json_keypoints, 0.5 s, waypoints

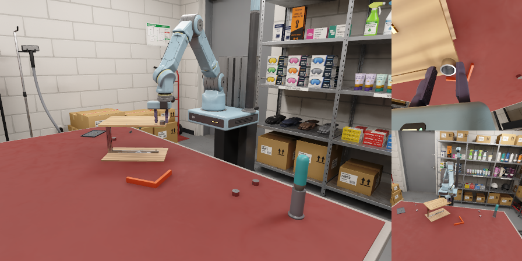R 549 158 195, 0 0 -100, -70 71 0, 36. Base. Camera 1220 1088 450, -66 -71 -26, -73 68 1
{"arm": {"points": [548.1, 158.0, 315.4, 568.3, 138.6, 195.4, 528.9, 178.4, 195.4]}, "base": [0.0, 0.0, 0.000]}

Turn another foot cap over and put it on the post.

{"arm": {"points": [546.2, 176.0, 346.3, 566.4, 156.4, 226.3, 526.9, 196.4, 226.3]}}
